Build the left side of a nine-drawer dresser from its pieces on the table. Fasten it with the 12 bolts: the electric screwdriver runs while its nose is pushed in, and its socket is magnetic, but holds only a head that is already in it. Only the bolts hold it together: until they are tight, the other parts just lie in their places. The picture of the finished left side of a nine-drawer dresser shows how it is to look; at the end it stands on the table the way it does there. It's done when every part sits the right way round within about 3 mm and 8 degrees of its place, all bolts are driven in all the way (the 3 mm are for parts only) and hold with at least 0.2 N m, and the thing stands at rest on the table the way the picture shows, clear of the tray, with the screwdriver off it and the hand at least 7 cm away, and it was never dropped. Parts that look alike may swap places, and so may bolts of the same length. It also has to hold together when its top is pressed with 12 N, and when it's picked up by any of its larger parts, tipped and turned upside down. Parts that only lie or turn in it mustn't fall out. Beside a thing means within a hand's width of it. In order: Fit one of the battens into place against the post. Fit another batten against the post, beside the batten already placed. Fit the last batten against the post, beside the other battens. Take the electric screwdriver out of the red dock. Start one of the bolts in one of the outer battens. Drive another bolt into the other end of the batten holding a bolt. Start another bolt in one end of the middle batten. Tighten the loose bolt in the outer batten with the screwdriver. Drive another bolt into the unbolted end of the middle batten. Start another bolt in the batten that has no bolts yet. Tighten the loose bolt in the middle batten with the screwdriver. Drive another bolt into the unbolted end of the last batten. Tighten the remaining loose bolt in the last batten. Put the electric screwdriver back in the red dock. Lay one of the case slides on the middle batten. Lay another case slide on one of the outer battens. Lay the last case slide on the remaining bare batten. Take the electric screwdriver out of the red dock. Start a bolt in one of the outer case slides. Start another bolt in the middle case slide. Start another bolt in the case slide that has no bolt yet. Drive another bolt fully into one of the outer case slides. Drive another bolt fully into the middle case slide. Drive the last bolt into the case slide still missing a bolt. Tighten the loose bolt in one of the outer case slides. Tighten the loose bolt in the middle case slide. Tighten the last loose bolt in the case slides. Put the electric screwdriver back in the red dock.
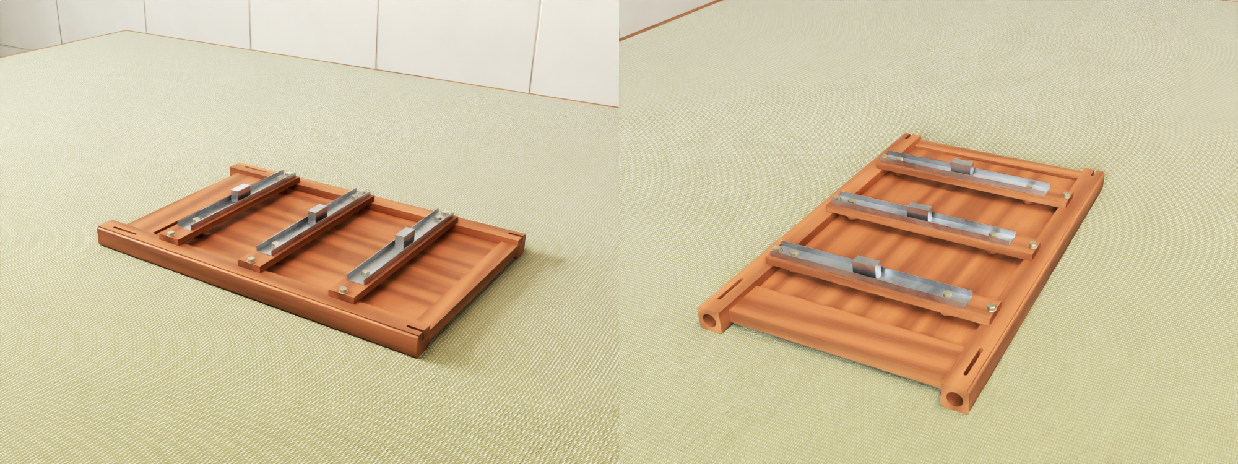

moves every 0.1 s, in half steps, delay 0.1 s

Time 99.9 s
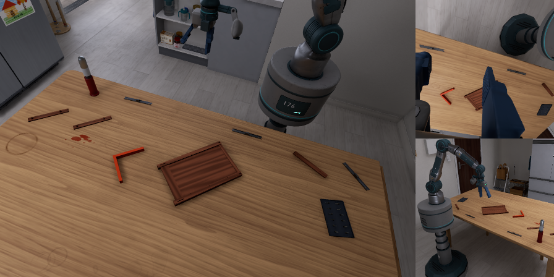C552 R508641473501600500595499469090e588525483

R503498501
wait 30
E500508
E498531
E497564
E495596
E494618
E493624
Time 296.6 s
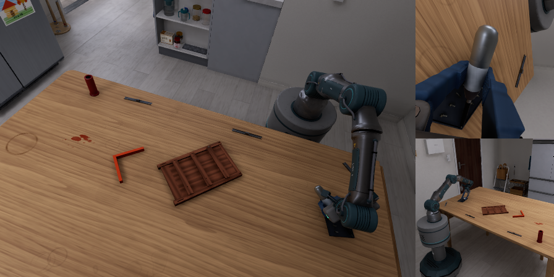C552 R640714346527579555577448537029e640626397

hold
R500498500500500500500
hold
hold
hold
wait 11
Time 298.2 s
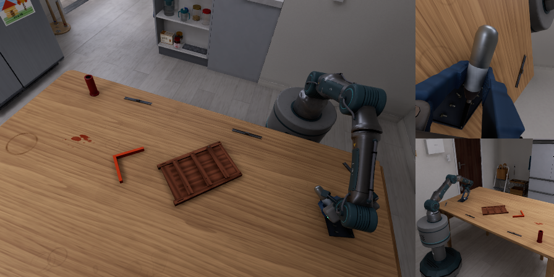C552 R640714346527579555577448537029e640626397

hold
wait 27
R501496503
R500492504
R498482506
R492462508
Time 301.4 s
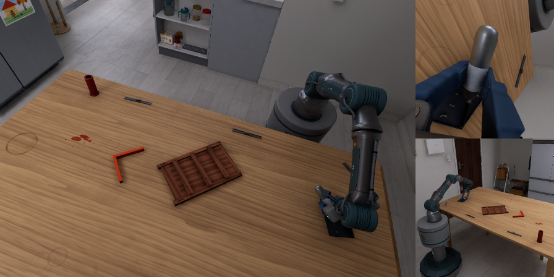C552 R640713347527579555577448537029e640626398

R482444512500498504500
R462432519504496512500
R444434524507494520500
R427444527510492526500
R414456529511488534500
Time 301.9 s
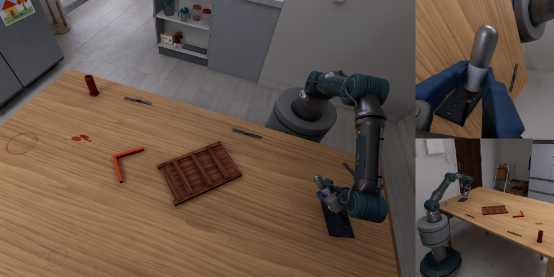C552 R631699351516580558581455538029e639620402

R408462532512486536500
R406464532514484536500
R406464530516482535500
R405466528515482535500
R406468526514480536500
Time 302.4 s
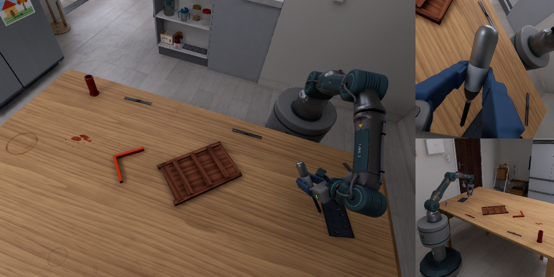C552 R606689359484572568586477545029e638617404

R406470527514480534500
R409472527516478534500
R410472526517478533500
R415472523515476530500
R413472523516476529500
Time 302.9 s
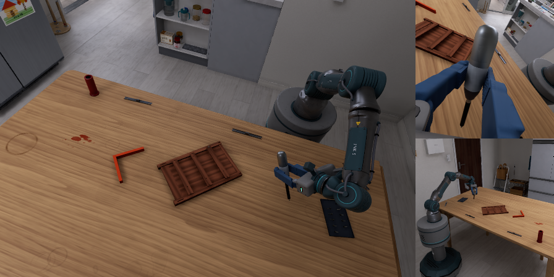C552 R581682365452552570581495559029e636615406

R414474521516474528500
R412476521517474527500
R412478518517474526500
R411480517518472525500
R414482517518470524500
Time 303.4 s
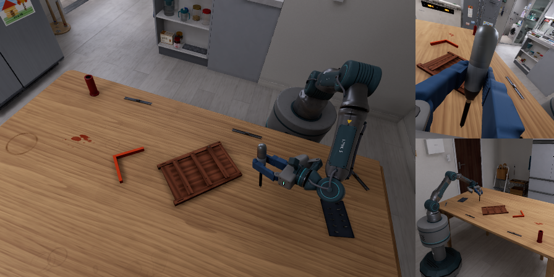C552 R558677371427527563566503575029e632613409

R417484518518472524500
R424490517516474520500
R435498515515476517500
R451508513510480512500
R468518509507488508500
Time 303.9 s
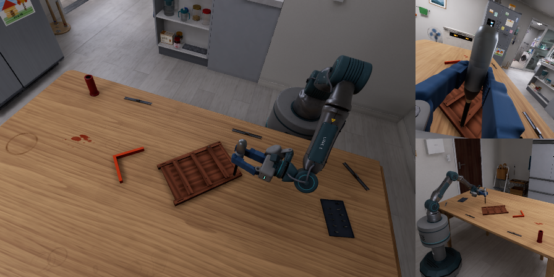C552 R537675375411503546546501589029e625612413

R487520505505494504500
R496514502
hold
R504498503
hold
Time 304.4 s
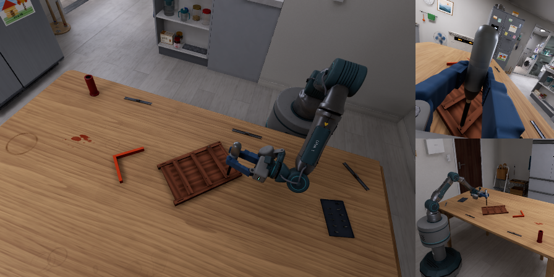C552 R534679376409500542542500591029e623614412

hold
hold
hold
R501496502
hold
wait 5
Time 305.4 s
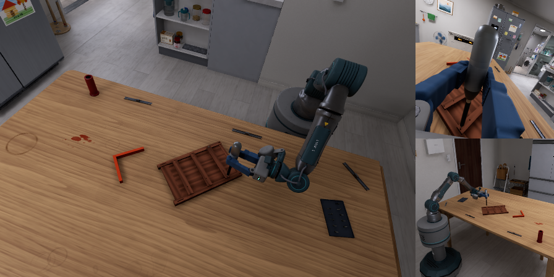C552 R534679376409500542542500591029e623614412

hold
hold
hold
hold
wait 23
R503498501
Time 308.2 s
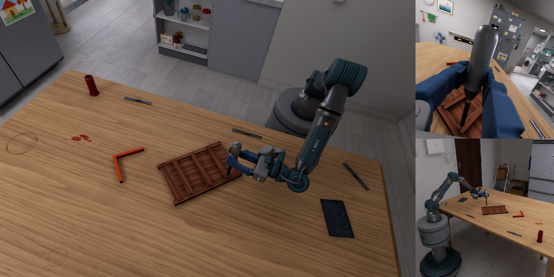C552 R534679376409500542542500591029e623614412

R504502500
R504504498
R503502501
hold
R501498502
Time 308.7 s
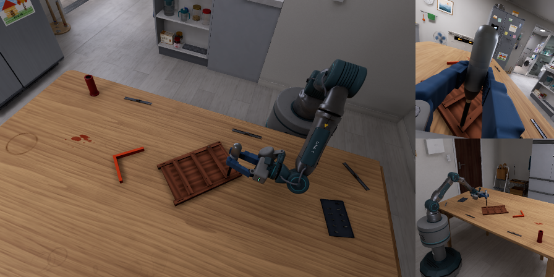C552 R534680376409500542542500591029e622615411

hold
R501498502
R501498502
hold
R503498501
R504498503
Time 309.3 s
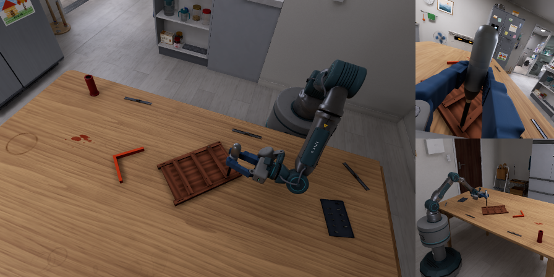C552 R534681375409500542542500591029e622615411

hold
R501498502
hold
hold
hold
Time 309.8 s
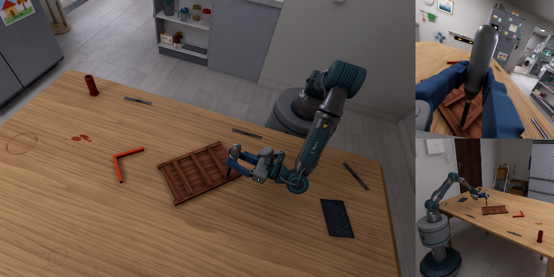C552 R534681376409500542542500591029e622616411

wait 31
R501498502
R501500502
hold
R503498501
R503500501
hold
